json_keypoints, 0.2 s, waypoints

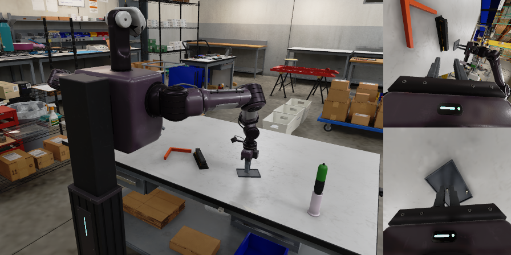R 559 -322 27, 0 0 -100, 100 8 0, 10. L 435 137 170, 37 -78 -50, 22 -45 86, 32. Base. Camera -654 -758 719, 79 51 -35, 55 -84 2
{"right": {"points": [558.7, -322.4, 146.6, 544.0, -323.3, 26.6, 573.9, -320.9, 26.6]}, "left": {"points": [391.5, 230.8, 230.2, 441.1, 125.1, 192.3, 429.6, 148.4, 147.5]}, "base": [0.0, 0.0, 0.000]}

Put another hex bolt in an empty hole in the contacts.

{"right": {"points": [558.9, -321.9, 141.6, 544.0, -322.7, 21.6, 573.9, -320.5, 21.7]}, "left": {"points": [391.5, 230.6, 230.2, 441.1, 124.9, 192.4, 429.6, 148.2, 147.5]}}
